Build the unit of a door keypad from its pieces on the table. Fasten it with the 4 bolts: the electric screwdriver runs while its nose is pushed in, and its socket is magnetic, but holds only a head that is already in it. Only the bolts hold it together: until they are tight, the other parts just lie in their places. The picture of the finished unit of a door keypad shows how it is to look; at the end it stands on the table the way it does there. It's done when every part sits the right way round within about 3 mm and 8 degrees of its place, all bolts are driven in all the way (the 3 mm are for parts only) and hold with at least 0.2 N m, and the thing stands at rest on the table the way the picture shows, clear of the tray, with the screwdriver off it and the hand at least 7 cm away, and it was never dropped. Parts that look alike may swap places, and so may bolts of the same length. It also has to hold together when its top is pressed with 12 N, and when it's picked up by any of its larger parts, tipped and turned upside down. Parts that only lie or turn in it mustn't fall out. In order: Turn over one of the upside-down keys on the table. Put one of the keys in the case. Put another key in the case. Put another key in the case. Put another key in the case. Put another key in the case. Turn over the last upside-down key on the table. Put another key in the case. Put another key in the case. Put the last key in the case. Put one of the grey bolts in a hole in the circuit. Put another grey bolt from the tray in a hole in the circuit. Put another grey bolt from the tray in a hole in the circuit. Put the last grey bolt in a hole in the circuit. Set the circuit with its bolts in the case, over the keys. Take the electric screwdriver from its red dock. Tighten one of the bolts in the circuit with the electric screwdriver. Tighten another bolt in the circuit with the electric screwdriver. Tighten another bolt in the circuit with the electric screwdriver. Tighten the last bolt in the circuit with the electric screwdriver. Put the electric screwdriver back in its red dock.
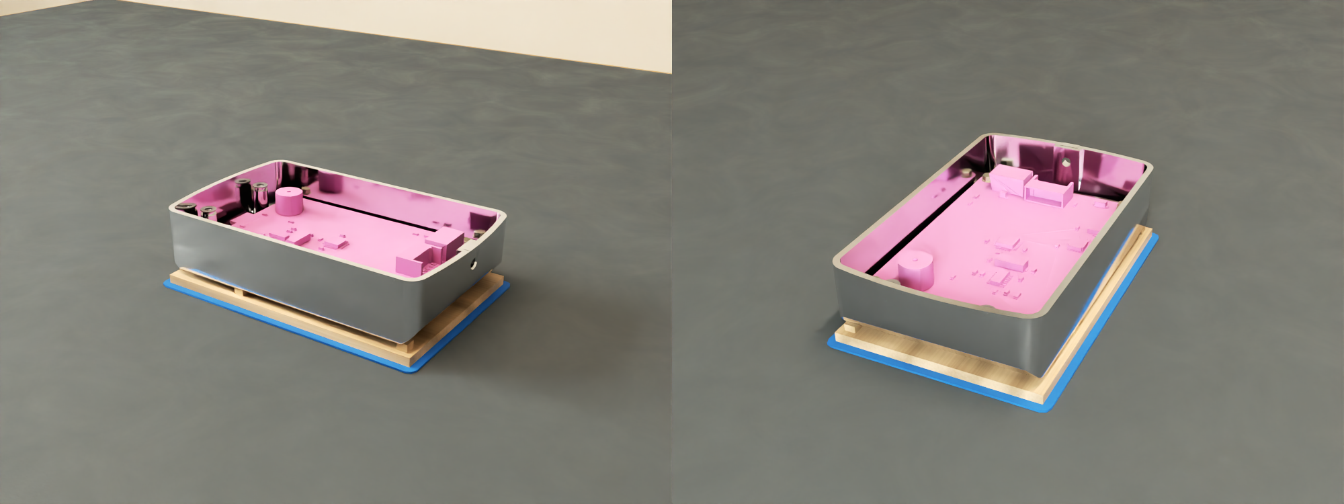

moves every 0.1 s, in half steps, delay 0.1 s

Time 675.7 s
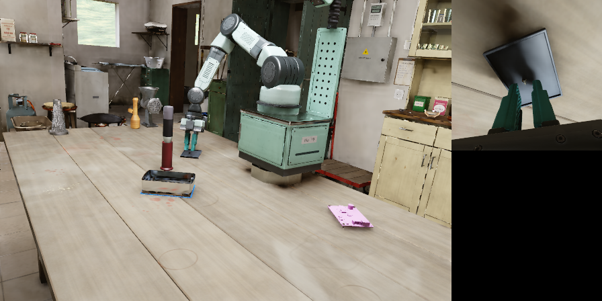C515 R469600601490591459597499475019e522482640

R500494500440500516493
R500494500442500515500
R499498498449500515500
R500508497465500510500
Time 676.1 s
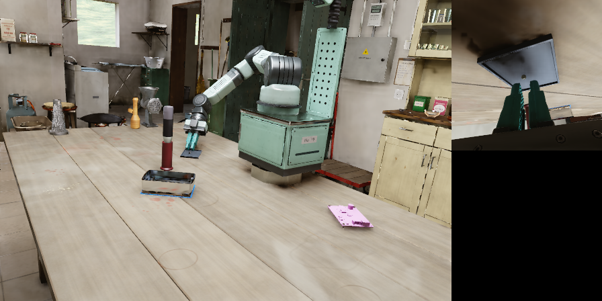C515 R469599601482569430597500476012e544510649

R500518497481500504500
R499514498
R499510498
R500506500
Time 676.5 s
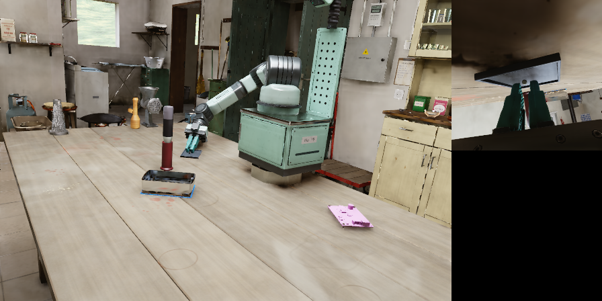C515 R469601601480559421597500476012e546518649

R500506500
hold
hold
hold
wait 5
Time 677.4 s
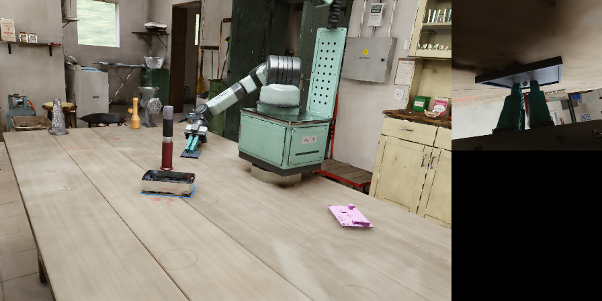C515 R469602601480558421597500476012e546518649

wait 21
R500504500
hold
hold
hold
hold
hold
hold
hold
hold
hold
R500502500502500499494
hold
hold
hold
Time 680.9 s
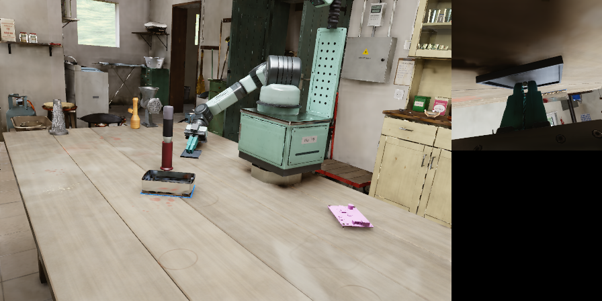C515 R469602601480559422597500476007e545518649

hold
R502502499500500500497
hold
hold
hold
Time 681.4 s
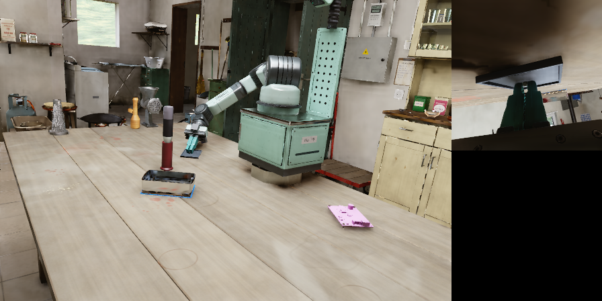C515 R469602601480559421597500476006e545518649

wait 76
R500492500
R500480497
R504458485504498499500
R509444469506494498500
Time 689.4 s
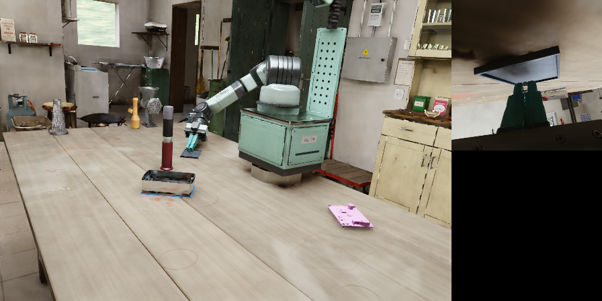C515 R469596599481560422597500477006e546514649

R516454440510490497500
R520476414513486498500
R523494402516482498500
R524500399518482497500
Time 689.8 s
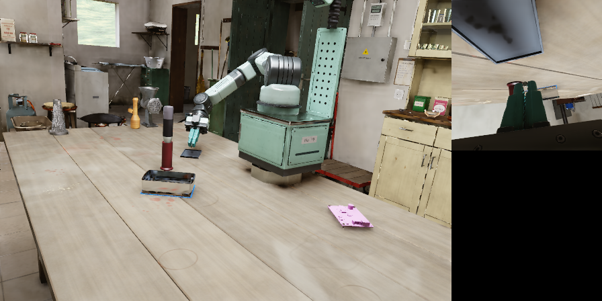C515 R474591581491568428599500488006e539500648

R524502399518482497500
R525502401516482498500
R528502401517482500500
R533502398520480500500
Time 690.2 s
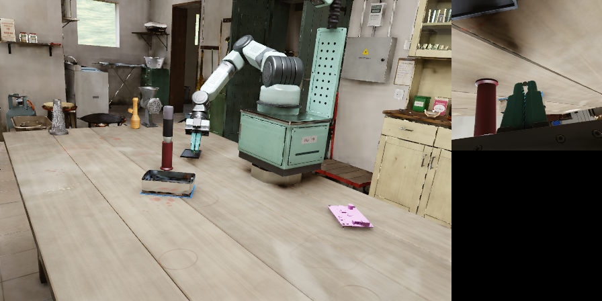C515 R479592559501578437600500501006e518488640

R535502401520480500500
R536500403520480500500
R536498406521480502500
R535500408520480503500
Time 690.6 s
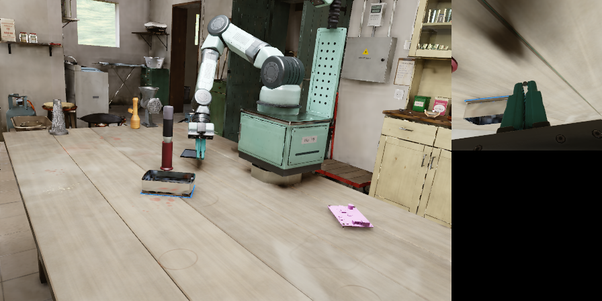C515 R486592538508586450599500516006e488471611

R537500412518480504500
R541500414518480504500
R545500419521480505500
R553500420522478506500e497466290
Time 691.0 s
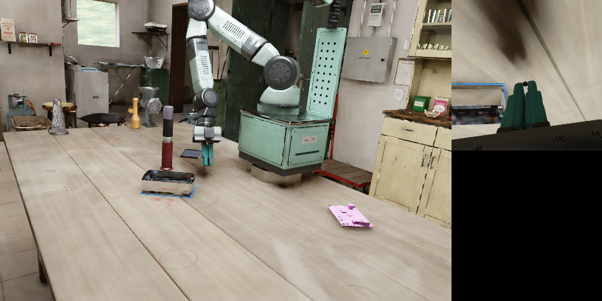C515 R495592521511593464596500530006e475461568

R562500421520478508500
R566502423520476508500
R569504428520476508500
R577504432520476510500
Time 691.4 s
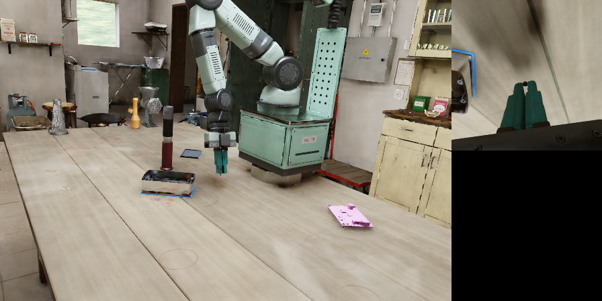C515 R507592506511597478590500544006e484456527

R582504439520478510500
R586504445518478512500
R591502452518478512500
R598502454518478512500
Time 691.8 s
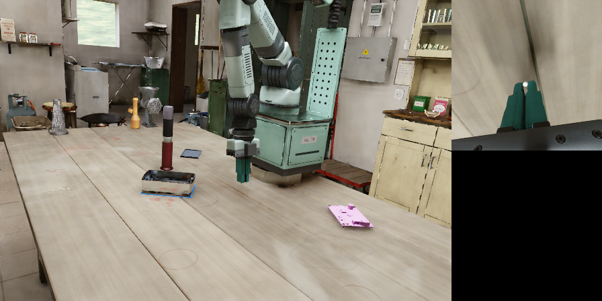C515 R528593493504600495581500559006e512453497

R597500453517478513500
R598498454515480514500
R602498454514480512500
R599500453513482511500
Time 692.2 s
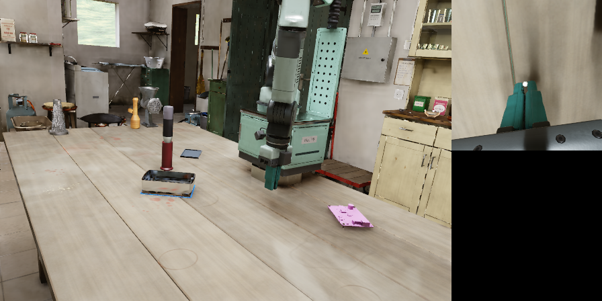C515 R549593483495600506572500570006e552453486

R598502454511482512500
R596504456511482512500
R598504454511484512500
R597502453508486511500
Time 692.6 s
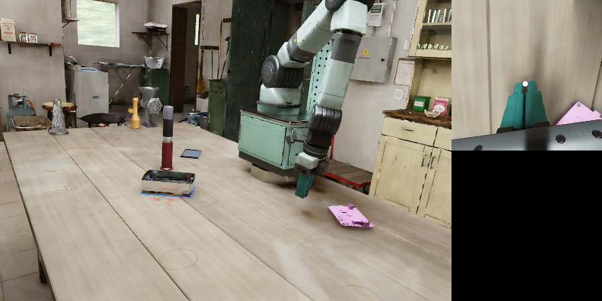C515 R566593475486598512564499577006e584458489

R597500453508486511500e606538535
R592500453508486511500
R598500454507486510500
R596502456505486511500
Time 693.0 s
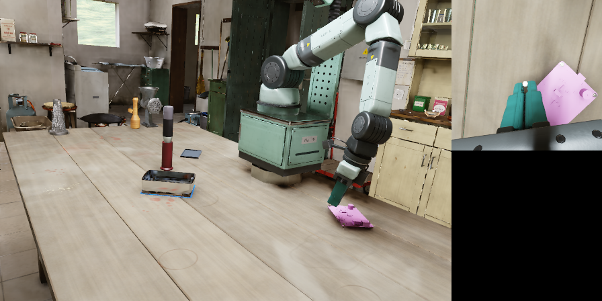C515 R590593463476596516555500584006e604466496

R593504455505486511500
R586512458506488508500
R578522461506490508500e540570501
R553530474
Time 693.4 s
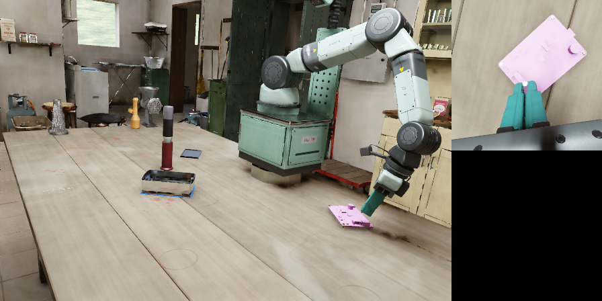C515 R606595455468593518548500588006e614479497

R522532489500498503500
R503524498
hold
hold
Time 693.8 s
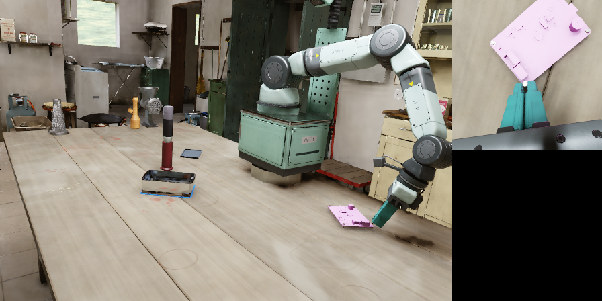C515 R608600454467593518547500588006e616485497

hold
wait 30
R498500501501500502500
R498502501
R499504498
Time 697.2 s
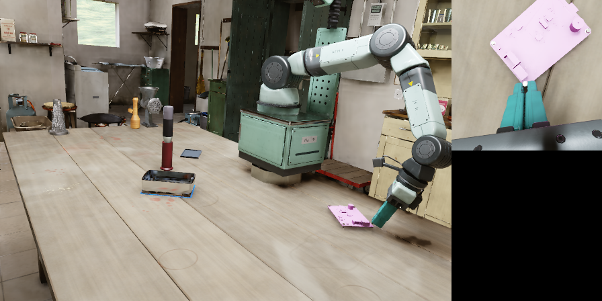C515 R608600454466592518548500588006e616485497

R500504500
R498506501
hold
R500506500498500501500
